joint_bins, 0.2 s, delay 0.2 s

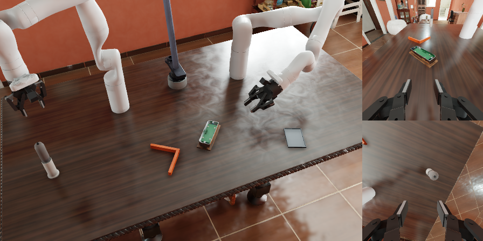R joints -17 18 50 87 -14 82 88, 307 -660 329, 0 0 -100, 35 -94 0, 58. L joints -68 78 -66 123 13 28 95, 399 214 98, 7 -88 -47, -100 -8 0, 45. Camera 1359 -447 1132, -68 23 -70, 36 93 -4

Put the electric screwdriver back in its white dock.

done
